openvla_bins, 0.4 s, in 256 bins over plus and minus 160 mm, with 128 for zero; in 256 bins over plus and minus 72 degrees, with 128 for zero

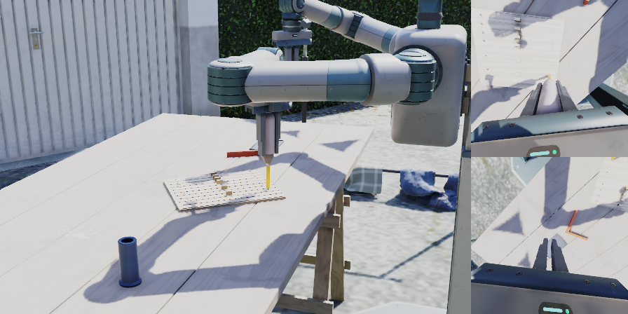R 194 -270 2074, 2 96 29, -94 11 -32, 10. L 95 -19 1730, 1 96 28, 86 -16 49, 35. Base. Camera 618, -2 -96 -29

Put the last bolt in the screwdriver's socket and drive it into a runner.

128 128 128 128 128 128 20 128 129 127 129 128 128 0 128 128 128
